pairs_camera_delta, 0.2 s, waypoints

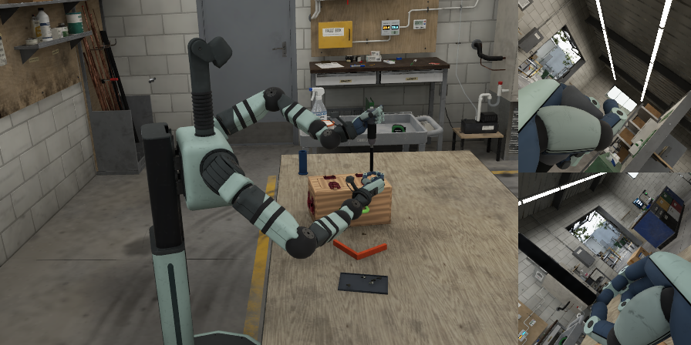R 393 0 1819, -2 -58 82, 100 -9 -4, 0, tips 15 34 90, 16 45 91, 6 38 53, -8 36 47. L 417 -195 1709, 74 -11 -66, -51 54 -67, 0, tips 33 -54 86, 16 -30 65, 5 -27 62, -7 -25 56. Base. Camera 892, -5 -94 -34

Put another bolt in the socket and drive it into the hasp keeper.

R: position x=-2 y=+0 z=-2 rotation rx=-2.9 ry=-0.6 rz=+2.1 grip=+1 thumb thumb_x=+1 thumb_y=+7 thumb_z=-3 index index_x=+2 index_y=-6 index_z=-4 middle middle_x=+0 middle_y=+0 middle_z=+1 ring ring_x=+0 ring_y=+0 ring_z=+0 | L: position x=+0 y=-1 z=+0 rotation rx=-0.2 ry=-0.2 rz=+0.4 thumb thumb_x=-4 thumb_y=-10 thumb_z=-6 index index_x=+0 index_y=-7 index_z=-22 middle middle_x=+0 middle_y=-11 middle_z=-17 ring ring_x=+2 ring_y=-12 ring_z=-14 | base forward=+0 left=+0 turn_left=+0.0
